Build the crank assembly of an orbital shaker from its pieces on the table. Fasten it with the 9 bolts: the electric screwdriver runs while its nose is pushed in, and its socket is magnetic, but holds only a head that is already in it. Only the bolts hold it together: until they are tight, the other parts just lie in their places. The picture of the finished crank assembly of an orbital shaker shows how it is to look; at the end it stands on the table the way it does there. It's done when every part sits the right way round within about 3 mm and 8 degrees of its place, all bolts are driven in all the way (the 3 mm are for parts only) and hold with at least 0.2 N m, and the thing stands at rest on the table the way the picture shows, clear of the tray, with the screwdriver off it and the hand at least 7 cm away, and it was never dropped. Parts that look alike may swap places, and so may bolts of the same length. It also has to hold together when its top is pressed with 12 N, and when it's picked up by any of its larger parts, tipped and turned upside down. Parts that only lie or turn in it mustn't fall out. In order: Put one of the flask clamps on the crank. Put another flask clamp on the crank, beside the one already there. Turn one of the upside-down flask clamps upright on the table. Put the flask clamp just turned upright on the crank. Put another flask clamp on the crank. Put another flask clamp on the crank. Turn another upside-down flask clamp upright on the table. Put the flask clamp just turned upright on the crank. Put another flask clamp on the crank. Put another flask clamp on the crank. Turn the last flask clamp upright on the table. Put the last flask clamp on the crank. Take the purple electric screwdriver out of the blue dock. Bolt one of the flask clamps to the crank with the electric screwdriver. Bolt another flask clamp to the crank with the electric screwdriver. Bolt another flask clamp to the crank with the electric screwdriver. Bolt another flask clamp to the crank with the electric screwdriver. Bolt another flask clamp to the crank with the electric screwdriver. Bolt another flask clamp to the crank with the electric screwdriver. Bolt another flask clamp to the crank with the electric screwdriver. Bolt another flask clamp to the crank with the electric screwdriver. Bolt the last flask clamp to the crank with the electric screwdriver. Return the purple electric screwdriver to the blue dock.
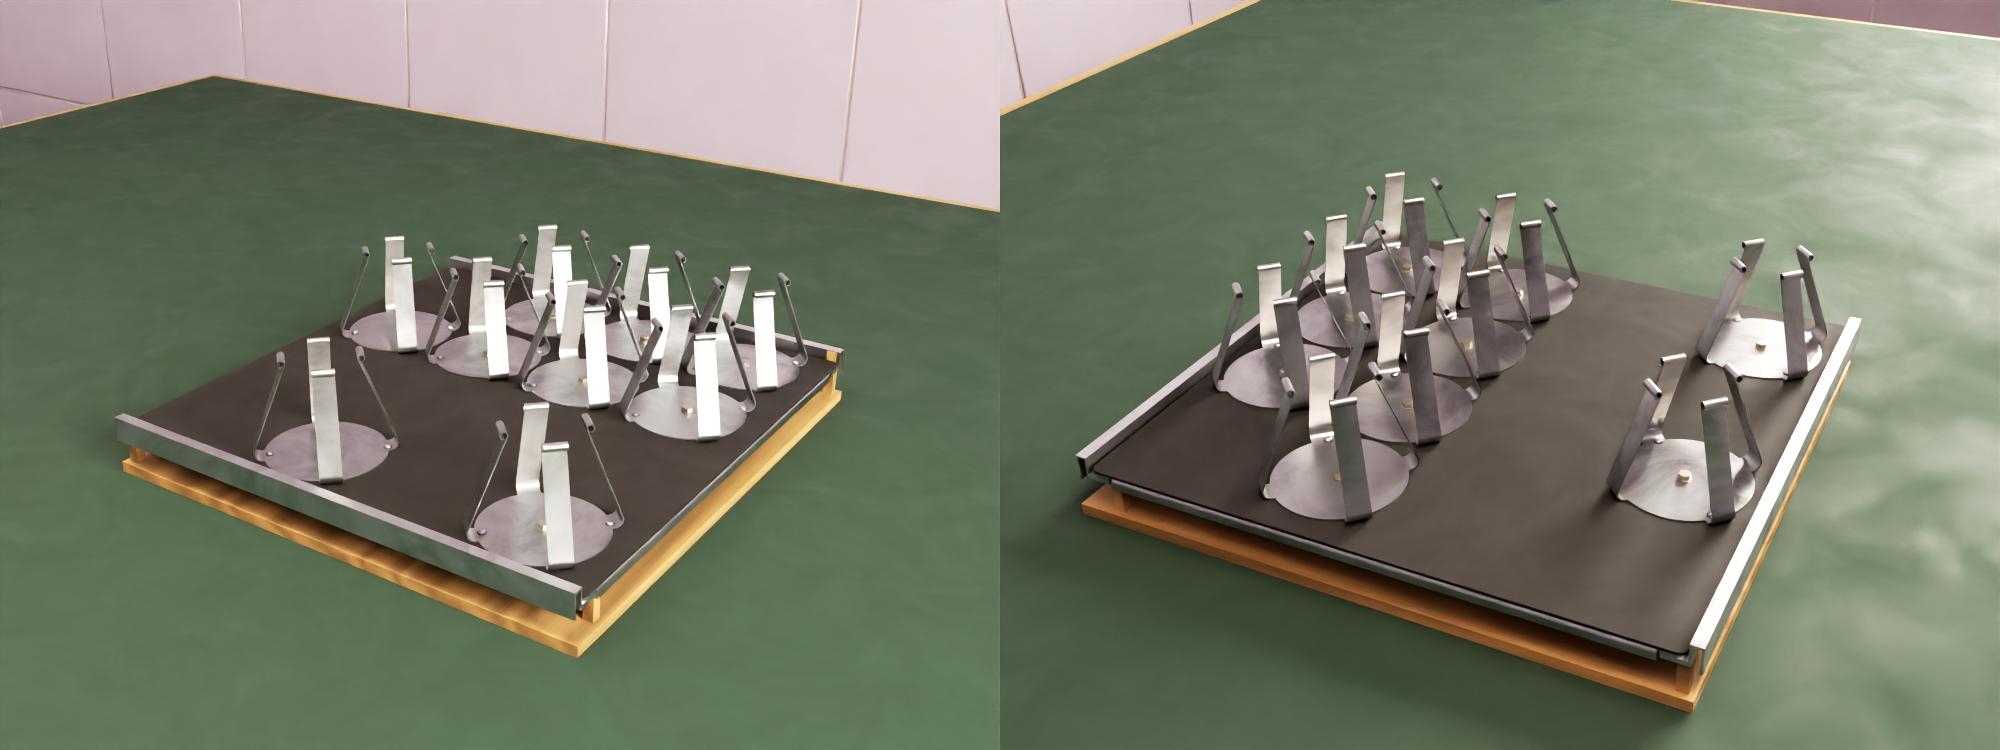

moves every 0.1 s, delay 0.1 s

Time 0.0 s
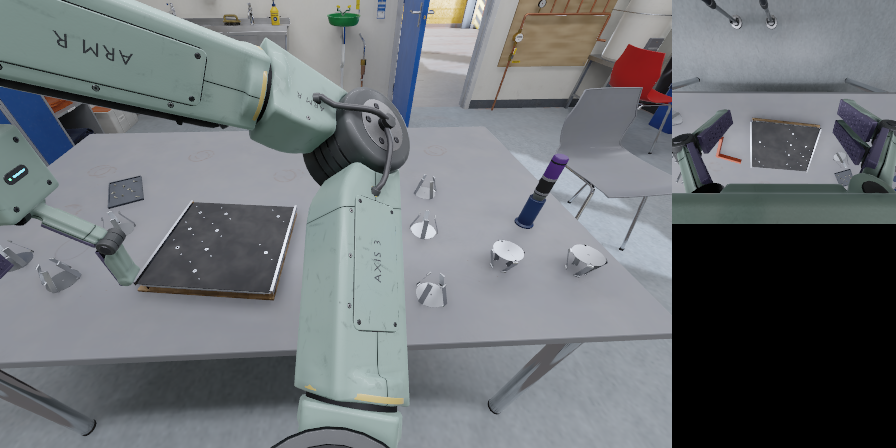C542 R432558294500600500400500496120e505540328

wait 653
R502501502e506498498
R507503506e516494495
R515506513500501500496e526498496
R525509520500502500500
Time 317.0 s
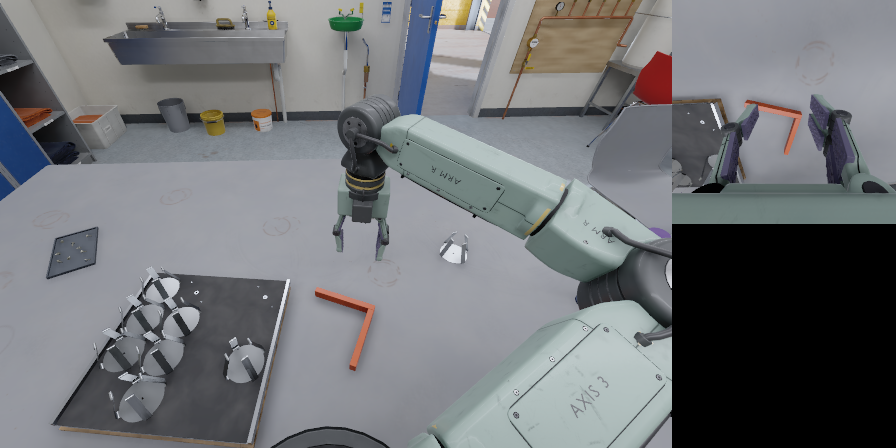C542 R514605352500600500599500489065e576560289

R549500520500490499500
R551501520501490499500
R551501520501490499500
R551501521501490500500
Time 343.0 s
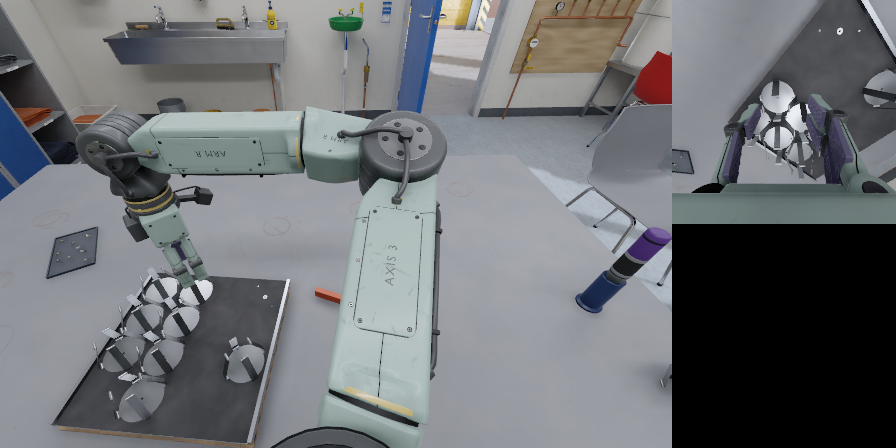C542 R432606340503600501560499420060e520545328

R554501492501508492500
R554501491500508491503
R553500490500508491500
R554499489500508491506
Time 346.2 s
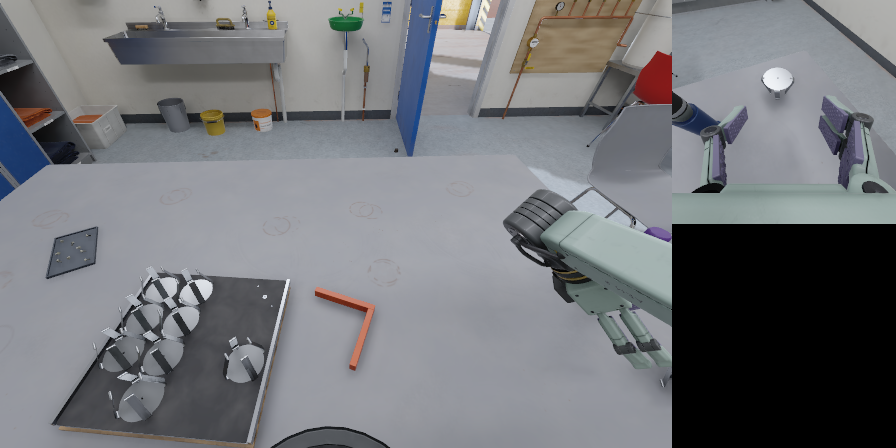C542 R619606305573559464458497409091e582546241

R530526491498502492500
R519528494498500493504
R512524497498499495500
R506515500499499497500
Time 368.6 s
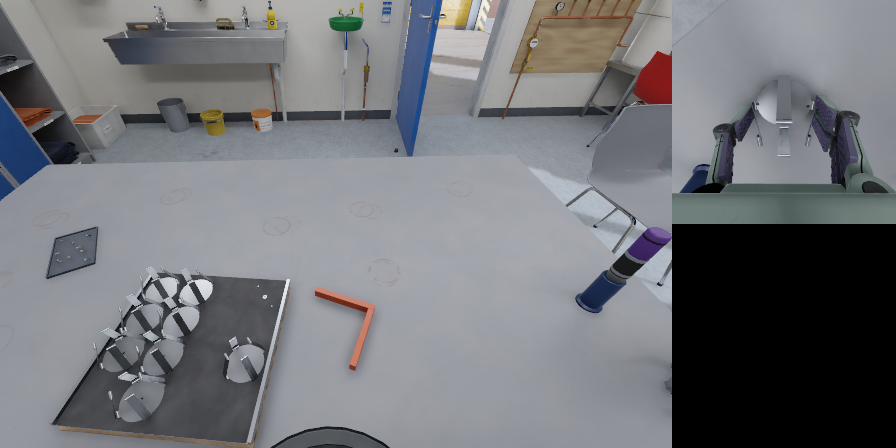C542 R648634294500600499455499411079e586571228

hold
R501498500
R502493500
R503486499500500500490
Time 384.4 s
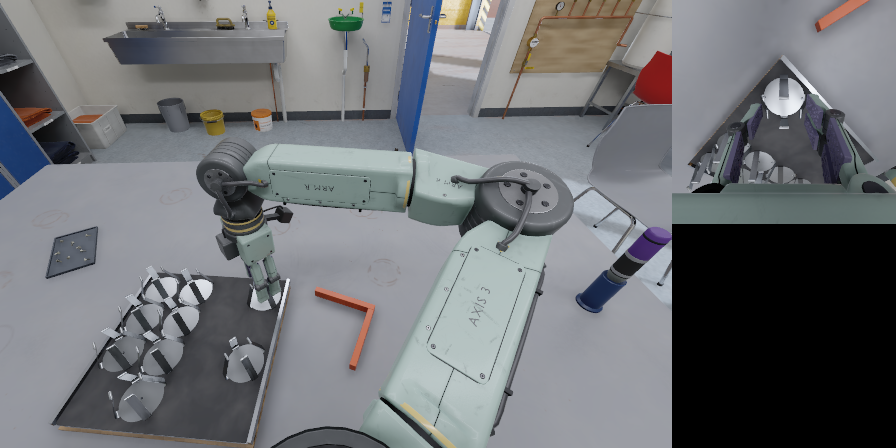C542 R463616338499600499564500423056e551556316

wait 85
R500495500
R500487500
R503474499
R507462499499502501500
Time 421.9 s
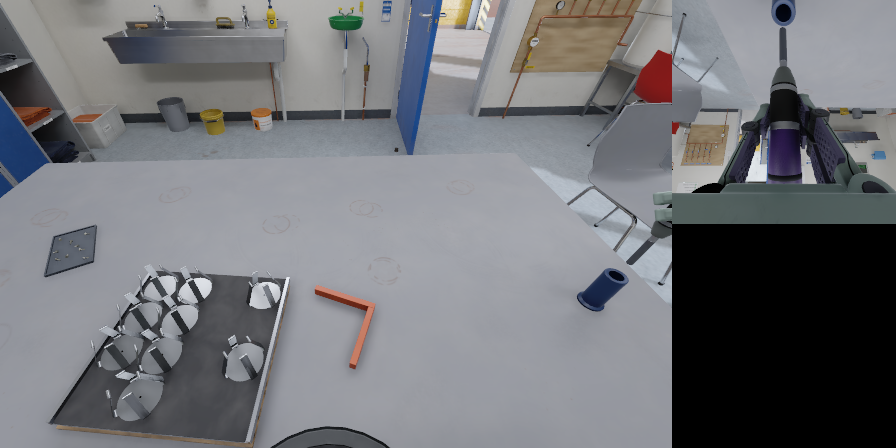C542 R635572339495571570400500493032e587570234

B498506498
B497509498
B497511497
B496514497
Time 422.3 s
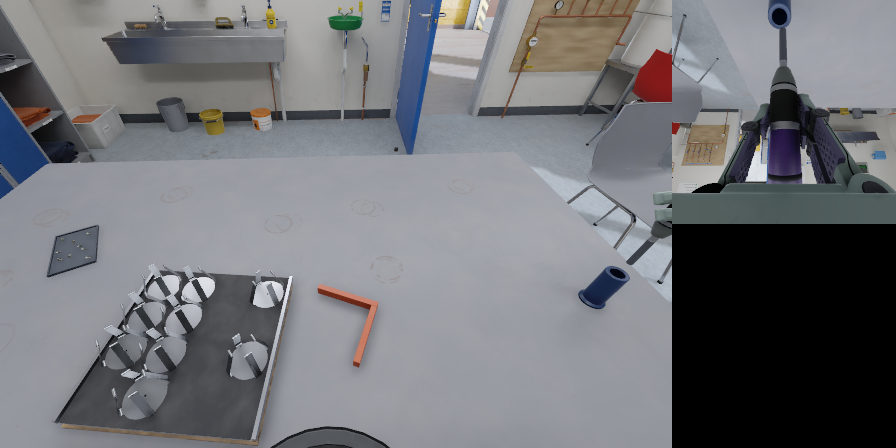C542 R635572339495571570400500493032e588570234

B495516496
B494518495
B494520495
B493523494
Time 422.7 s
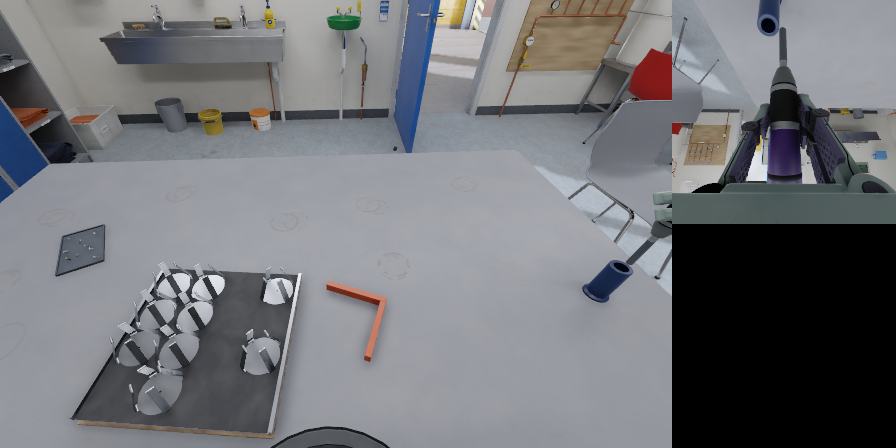C542 R635572339495571570400500493032e588570234

B493525494
B492528493
B491530493
B491532492
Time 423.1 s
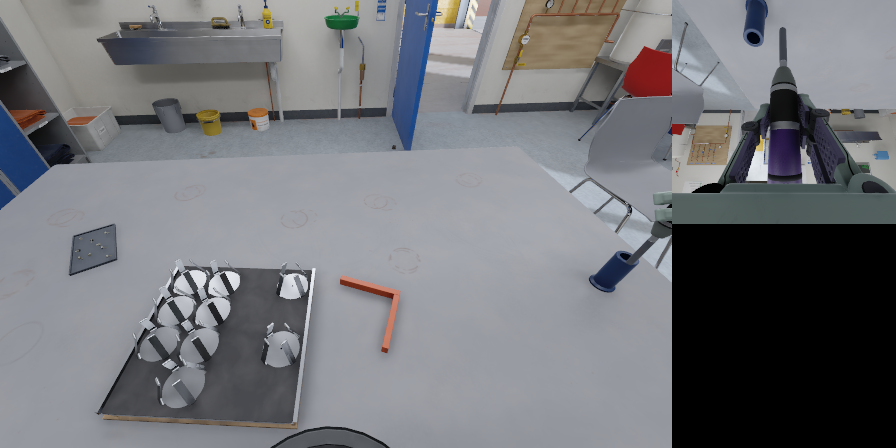C542 R635572339495571570400500493032e589570235

B490533492
B490535491
B489536491
B489539490
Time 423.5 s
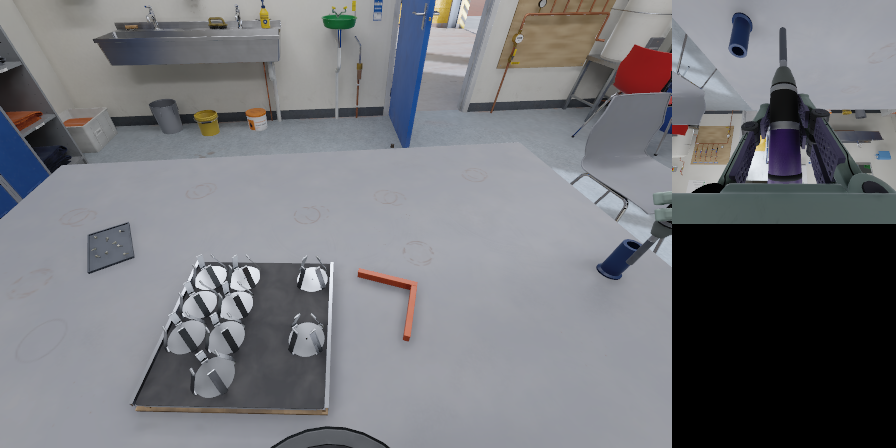C542 R635572339495571571400500493032e589570235

B489540490
B488541489
B487542489
B487543489
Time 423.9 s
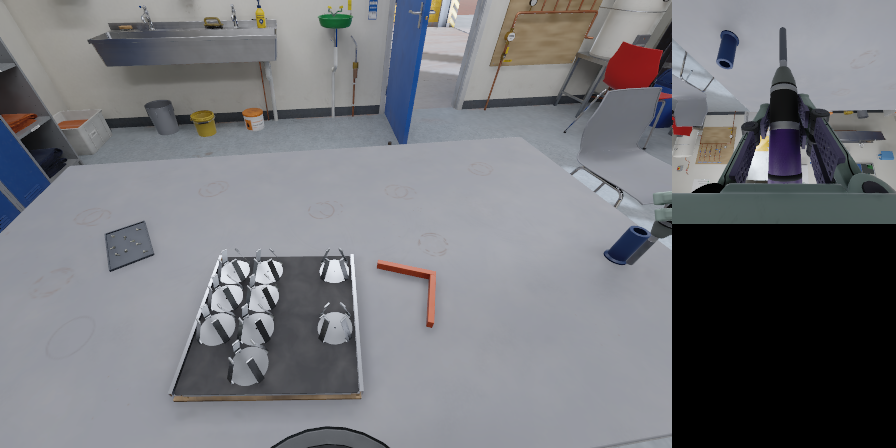C542 R635572339495571570400500493032e589570235

B488543489
B487545489
B487546489
B486546488
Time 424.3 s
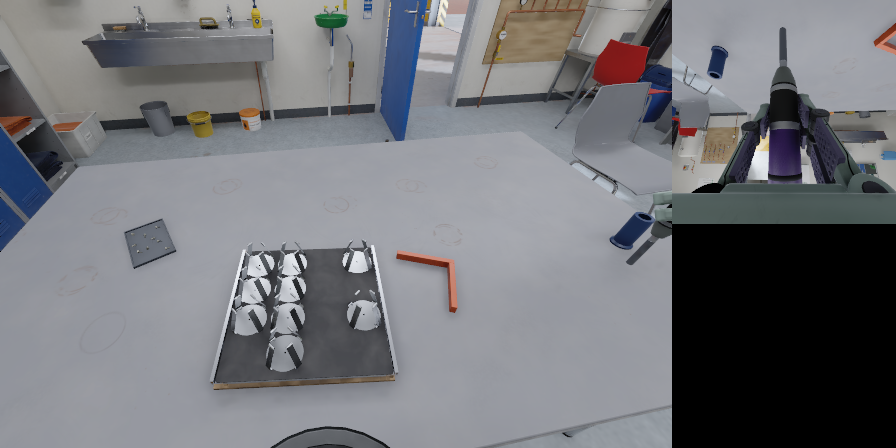C542 R635572339495571570400500493032e590570235

B486546488
B486547488
B487547488
B487547488
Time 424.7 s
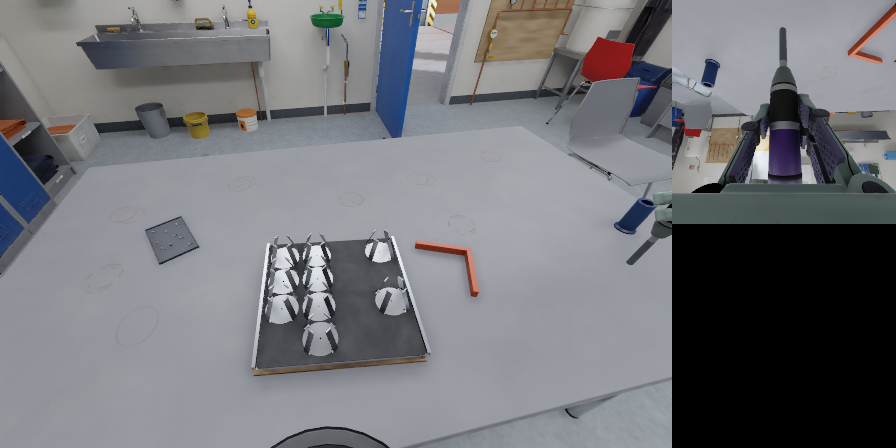C542 R635572339495571571400500493032e590570235

B486547488
B486547488
B487546489
B487546489
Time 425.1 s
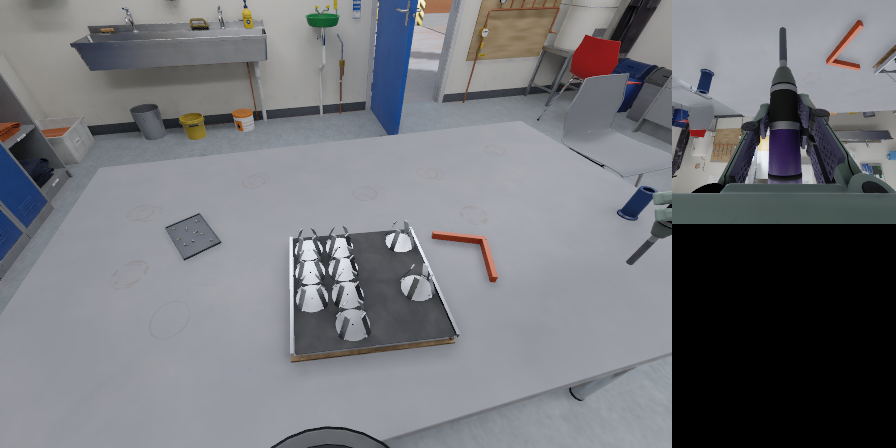C542 R635572339495571571400500493032e590570235

B487544489
B487542489
B488542489
B488541490
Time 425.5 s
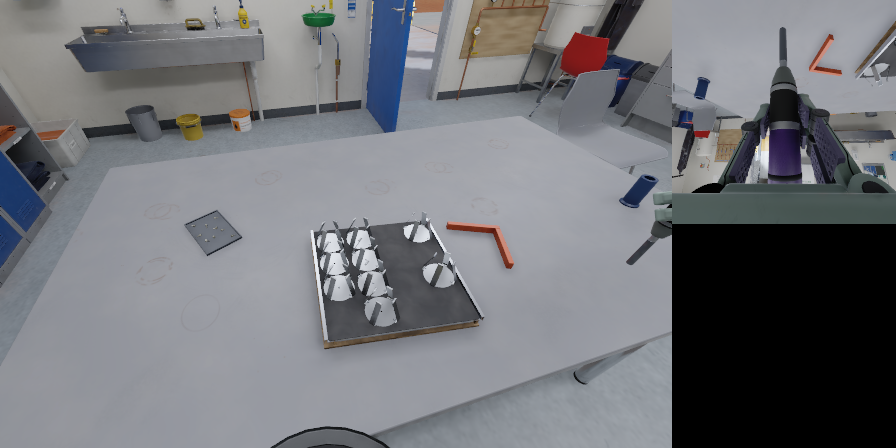C542 R635572339495571571400500493032e589570235

B488540490
B488539490
B489538490
B490536491
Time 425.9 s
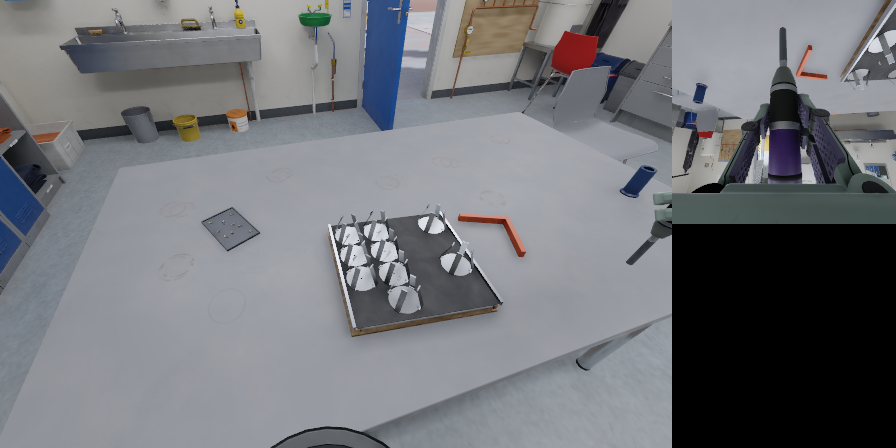C542 R635572339495571571400500493032e589570235

B491533492
B491531492
B491530492
B491528493
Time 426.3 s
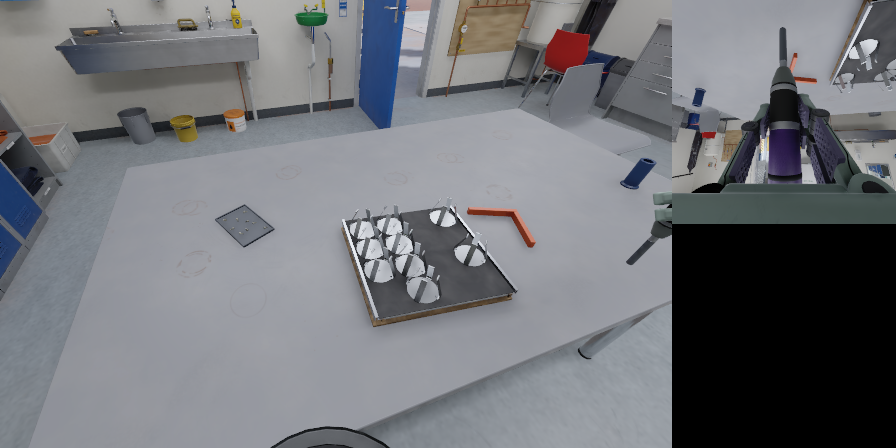C542 R635572339495571570400500493032e589570235

B492526494
B493524494
B494521494
B495519495
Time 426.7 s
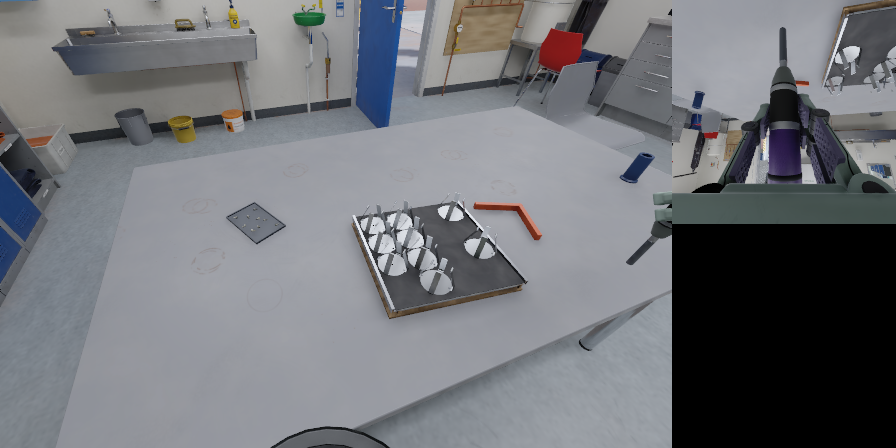C542 R635572339495571571400500493032e589570234

B495517496
B496514497
B496511497
B497508498
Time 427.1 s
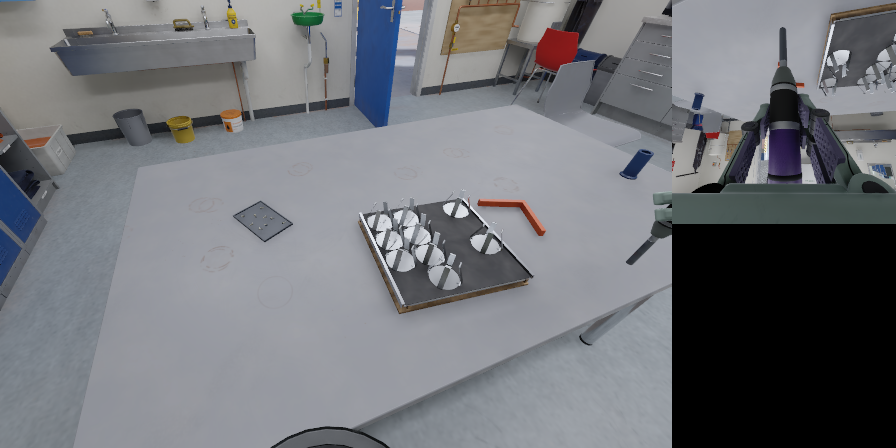C542 R635572339495571571400500493032e588570234

B498506498
B499504499
hold
hold
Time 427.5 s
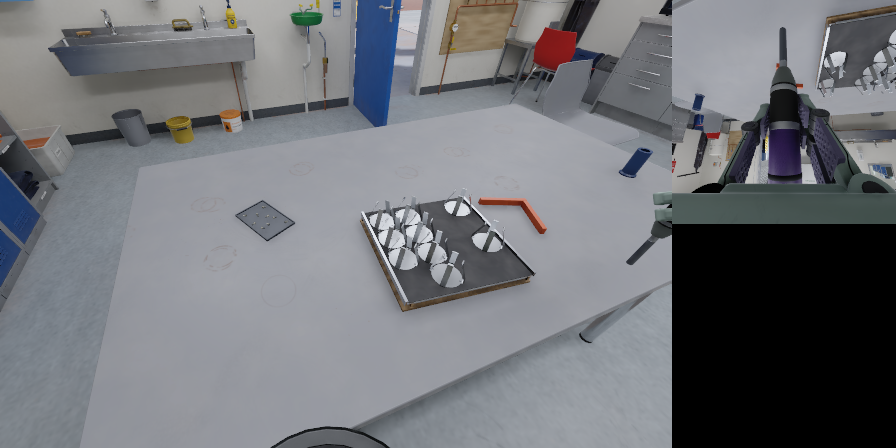C542 R635572339495571571400500493032e587570234

hold
hold
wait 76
R497499503499499500500
R492499507497498499500
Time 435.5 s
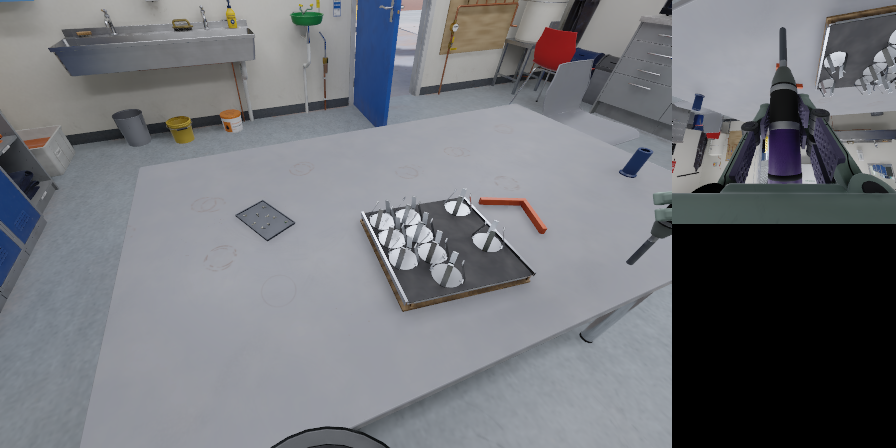C542 R635572339495571570400500493032e587570234

R481500515494496497500
R471500521492494496500
R463500528489493495500
R459501531488492495500
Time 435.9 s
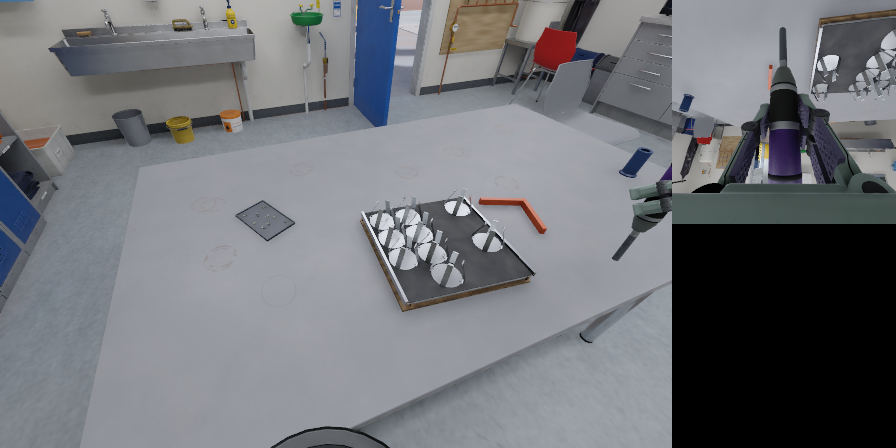C542 R628572345494576564401502487032e587566238

R458502531488492495500
R457503531488492495500
R456504533487491495500
R456504532487491495500
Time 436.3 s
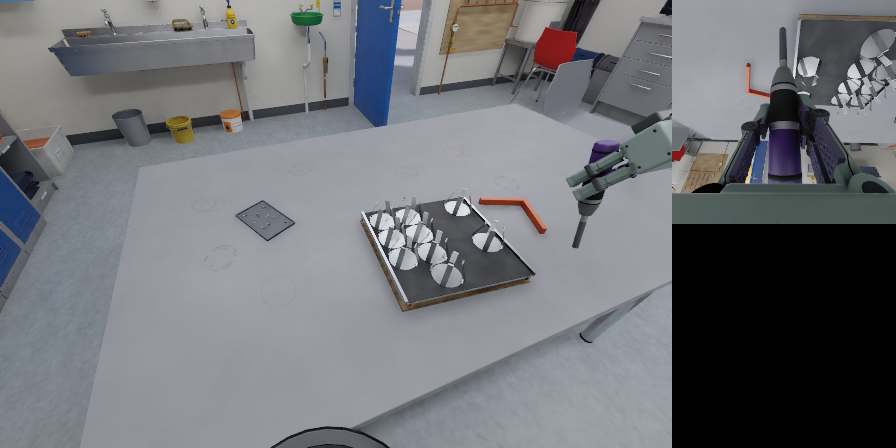C542 R610573359493587548403506475032e586557252

R457504530488492495500
R456504528488492494500
R453504527489491493500
R452504526490491492500
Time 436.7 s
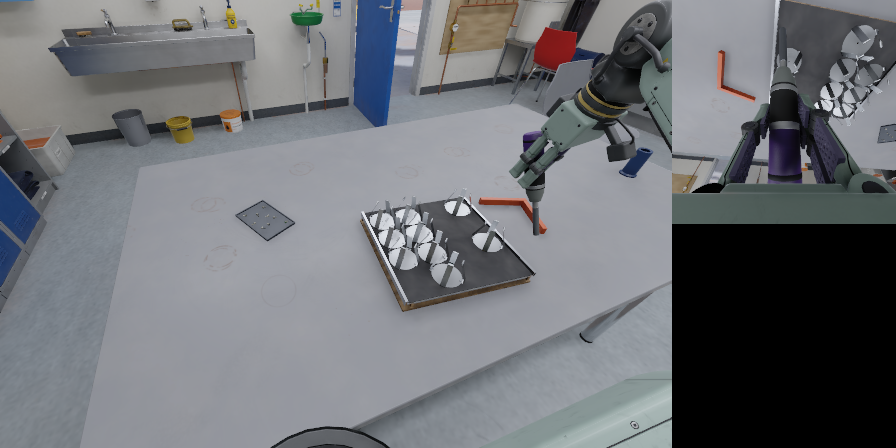C542 R591576372495595530408507461032e580550271

R453505524491491492500
R453507522491491491500
R451508521492491489500e477494535
R451507519493491489500
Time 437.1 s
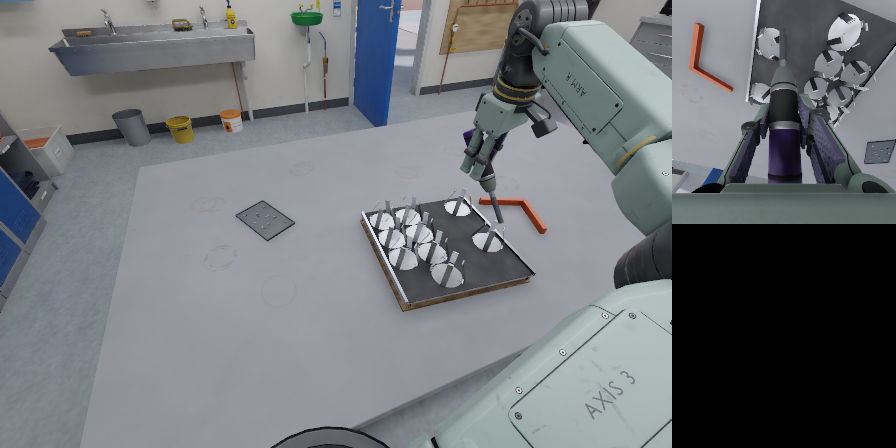C542 R571578383504599516415512448032e571545287

R452506518494491489500
R451508518493490489500
R449511518493490488500
R450511516494490488500
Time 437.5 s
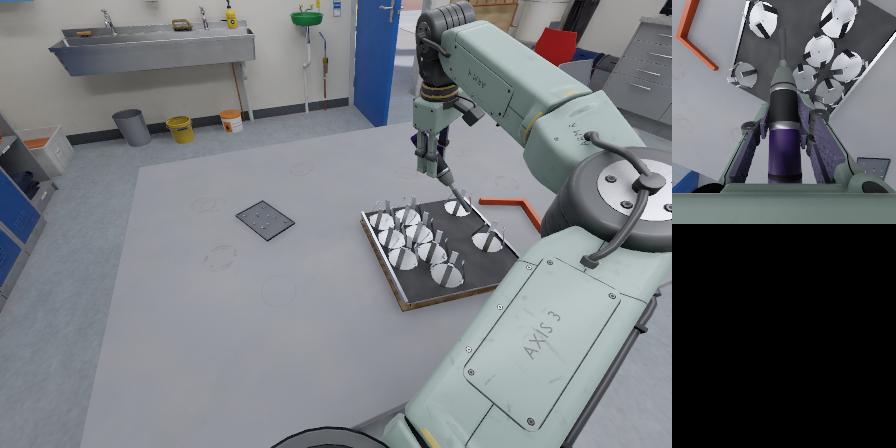C542 R550582391519598507426519435032e560543302

R449511514495489487500
R449512513495489487500
R451513511497489486500
R452513509498488486500
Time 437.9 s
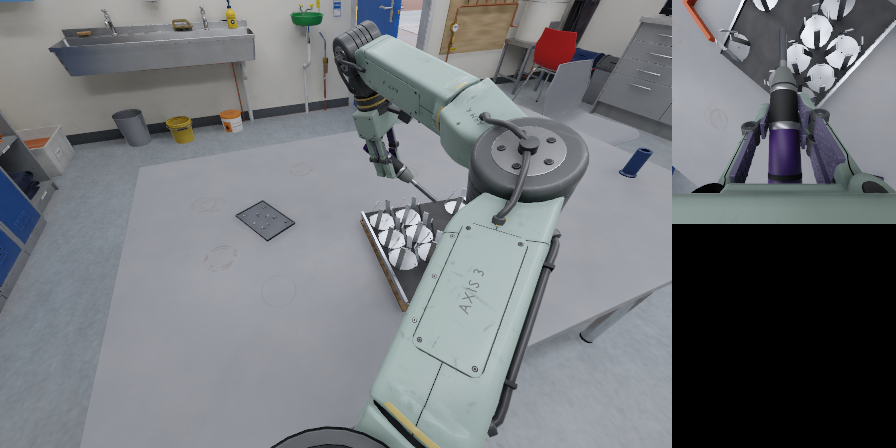C542 R529588398537593502441525423032e544542315

R453514508499488485500
R456513508500489486500
R456514507500488486500
R457513506499488486500
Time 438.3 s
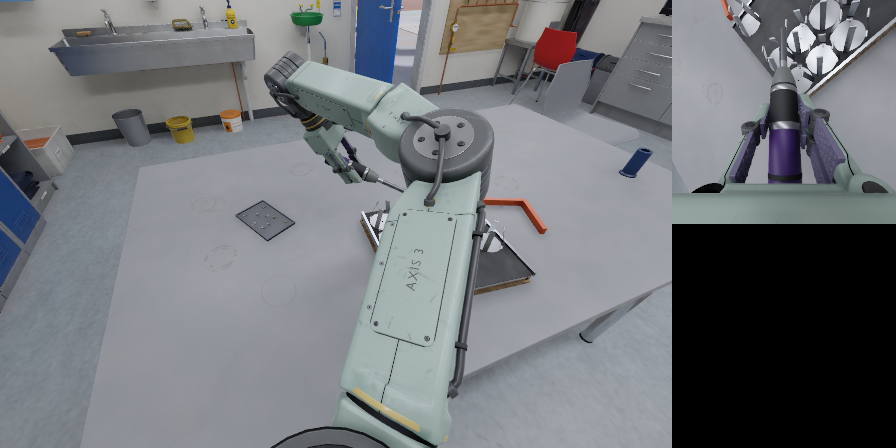C542 R509594402555583508462534414032e529544324

R458513506500488486500
R460515507501488486500
R463516506502488486500
R463515505502487486500
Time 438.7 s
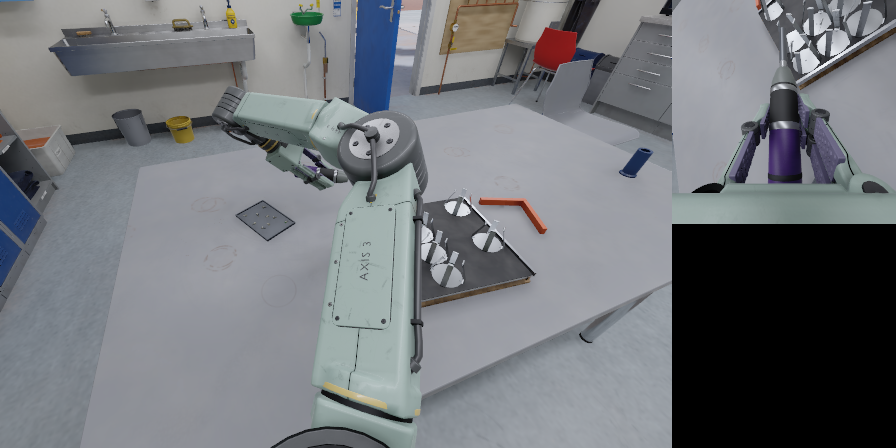C542 R491600405569570519486539409032e513547330

R464513505503487487500
R466513504504487487500
R469514505505488487500
R473512506504489489500
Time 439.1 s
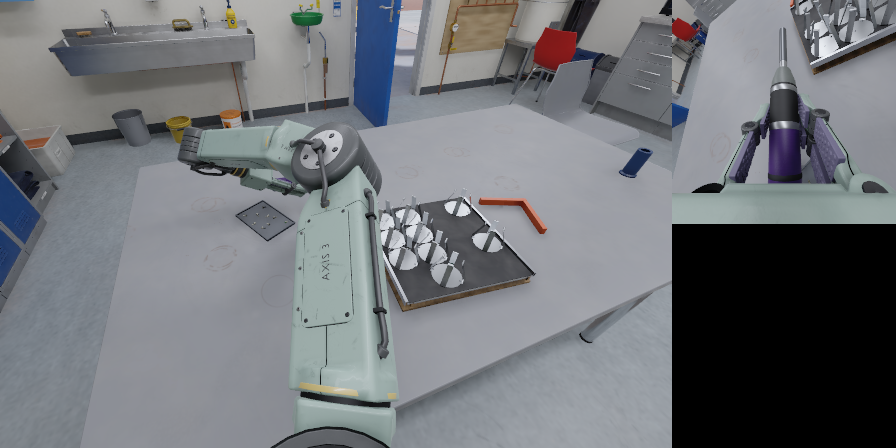C542 R474607407577551538514544411032e496553333

R479508505503491492500
R487505503502494494500
R494501501501497497500
hold
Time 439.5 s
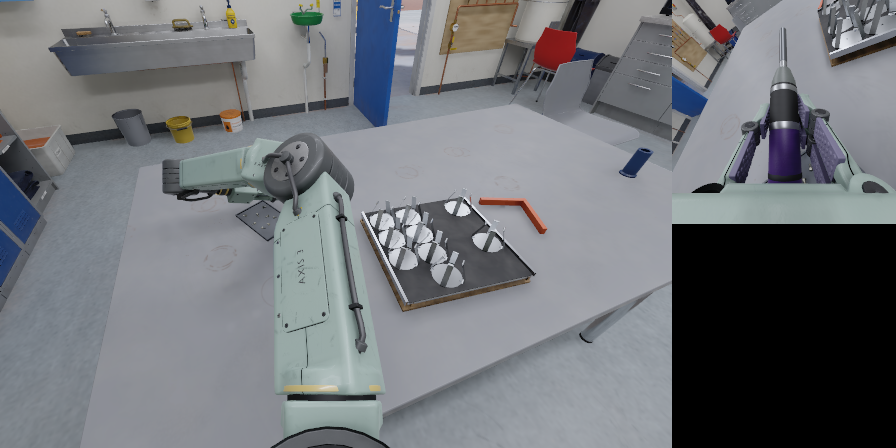C542 R467611409578541548529545415032e491556333

hold
hold
hold
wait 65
R499500498500499500500
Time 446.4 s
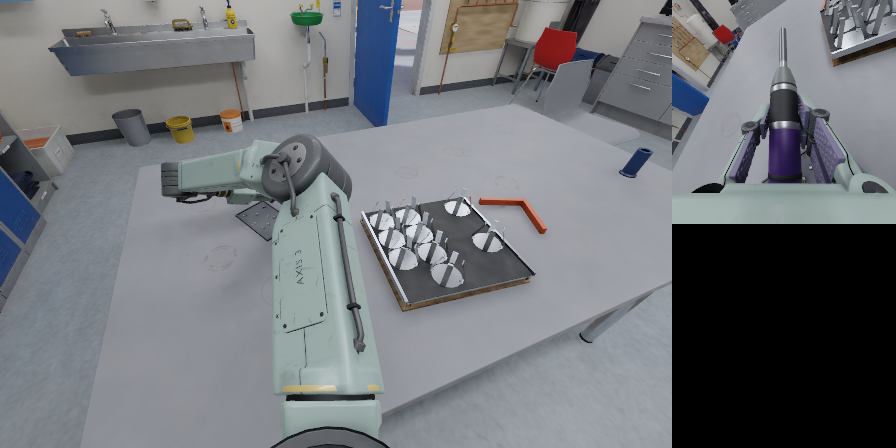C542 R466611409577541549529545416032e490556333

R496501495499498501500
R491501489496496503500
R485501481493493506500
R480501476492491509500
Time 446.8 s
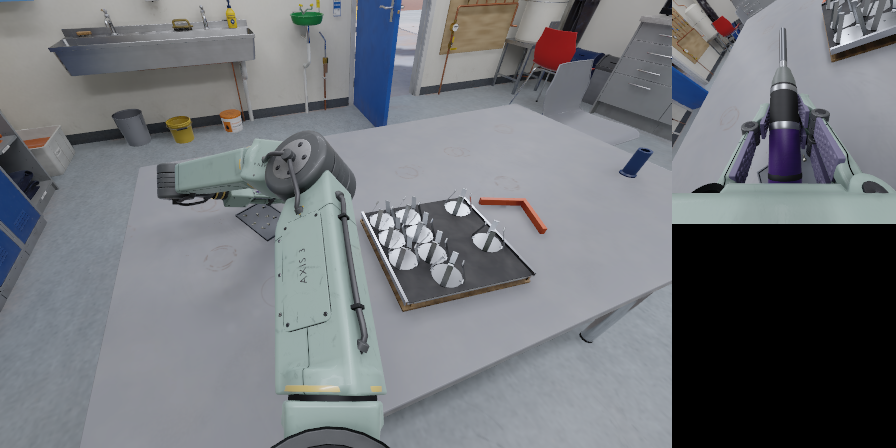C542 R463612406574545550532542415032e492554333

R478502474491490510500
R478503472489489510500
R479503472489489510500
R481501473489489511500
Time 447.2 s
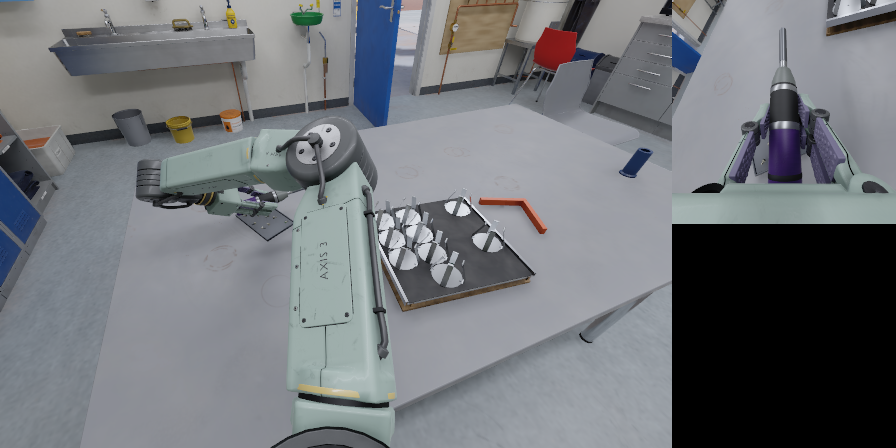C542 R454613395558562554540536416032e499549332

R482500474489489511500
R483500475489488511500
R483501476490488511500e522505499
R483502478490489510500e523515502
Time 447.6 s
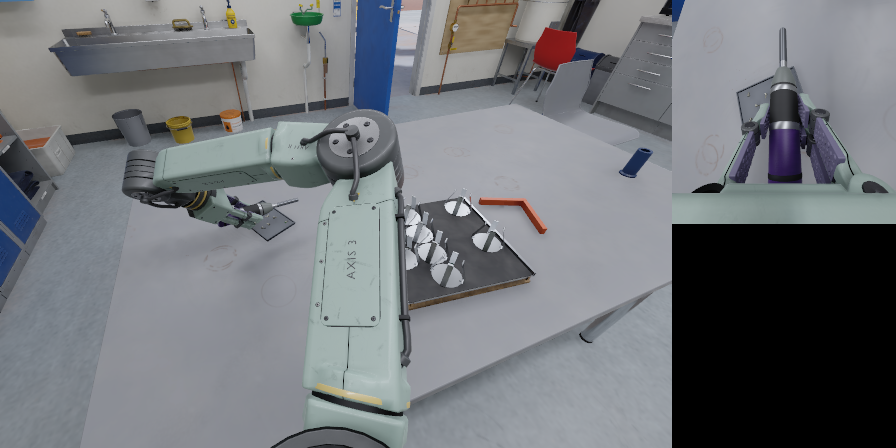C542 R446613384537578551549530418032e508547330

R485502479489489510500e523519503
R487502481489489510500
R490502482491489510500
R492505485493491508500
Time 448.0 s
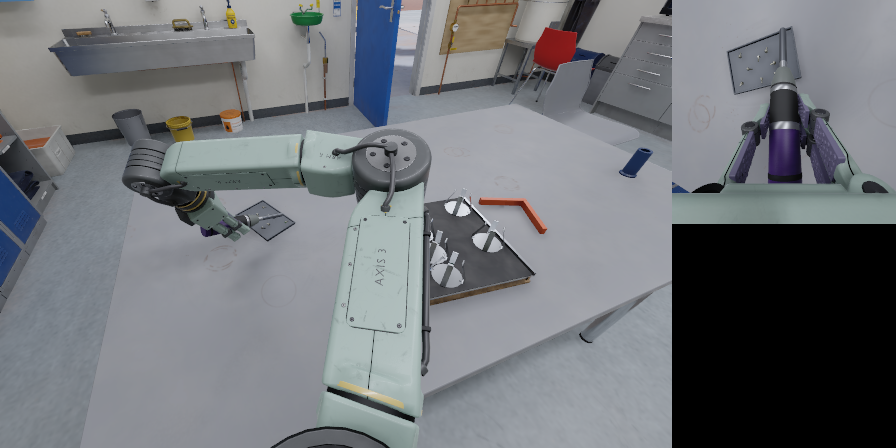C542 R440615375517589543558526423032e517553331

R496507492495495505500
R497509496
hold
R499501499
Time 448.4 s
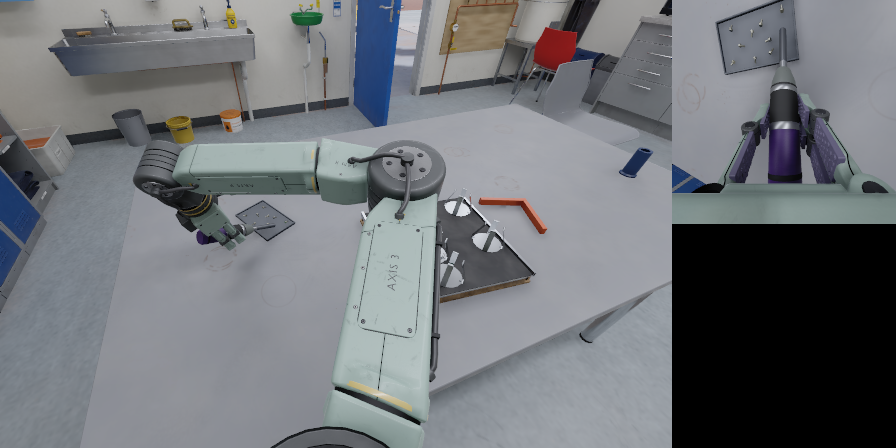C542 R438618372508592538561525425032e522557331

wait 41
R500499500
R503499502500499500500
R506500503500498500500
R508500505500498500500
